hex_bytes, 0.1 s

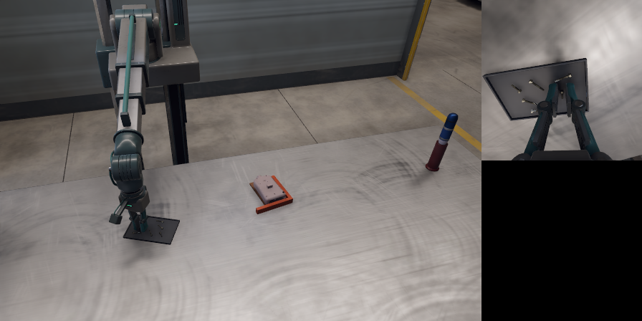R -296 870 790, 1 100 1, -96 0 29, 11. Base. Camera 888, 1 62 79, 100 -1 0

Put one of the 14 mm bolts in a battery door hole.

7FA802800800800800FB7800800800
